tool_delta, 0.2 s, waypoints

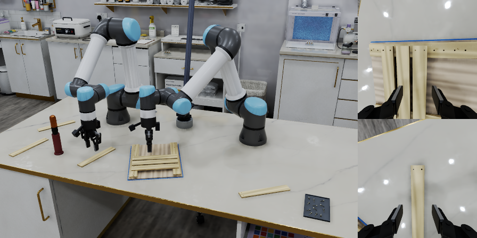R -445 825 1534, 0 100 -1, -79 0 61, 57. L -157 825 1513, 1 98 -19, -8 19 98, 56. Camera 905, -1 41 91, 100 2 0

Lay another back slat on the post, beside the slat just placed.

R500501507500500500494 L500500500500500500500
